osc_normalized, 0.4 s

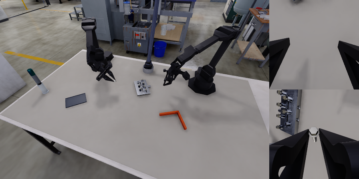R 333 -178 109, -15 66 -74, 57 -55 -61, 13. L 238 192 113, 1 -32 -95, -100 0 -1, 66. Camera 967 231 738, -66 -25 -71, -34 94 -2

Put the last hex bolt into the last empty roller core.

[-0.119, 0.168, 0.010, 0.099, -0.187, 0.377, 0.73, 0.000, 0.000, 0.000, 0.000, 0.000, 0.000, -1.00]
